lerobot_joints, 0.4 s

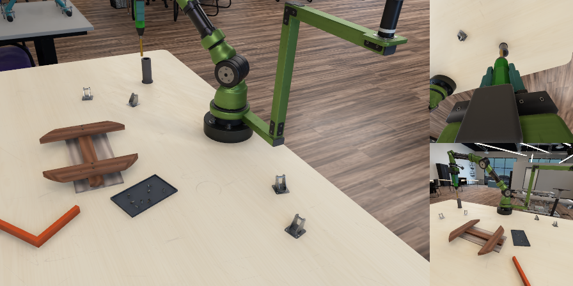R joints 56 39 -42 54 -12 117 -119, 126 -493 276, 3 0 -100, -15 -99 0, 33. Camera 602 977 674, -42 -74 -54, -88 47 3
{"j1.pos": 55.8, "j2.pos": 39.1, "j3.pos": -42.5, "j4.pos": 53.8, "j5.pos": -12.1, "j6.pos": 116.6, "j7.pos": -118.9, "grip.pos": 36}

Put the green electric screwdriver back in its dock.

{"j1.pos": 55.6, "j2.pos": 41.2, "j3.pos": -47.6, "j4.pos": 53.5, "j5.pos": -9.7, "j6.pos": 117.2, "j7.pos": -122.4, "grip.pos": 1}
